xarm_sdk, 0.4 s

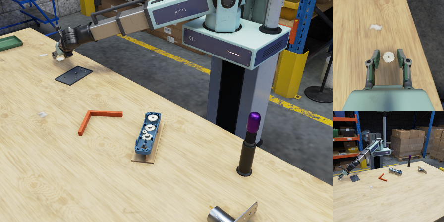R 450 -649 33, -10 -77 -63, -99 13 0, 46. Base. Camera 1170 742 753, -59 -56 -58, -69 73 0
arm.set_servo_cartesian([450.0, -649.2, 32.8, 179.7, -51.0, -97.1])
arm.set_gripper_position(405)
base.move(0.0, 0.0, 0.0)

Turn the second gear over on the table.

arm.set_servo_cartesian([450.3, -648.5, 25.6, 180.3, -55.1, -97.8])
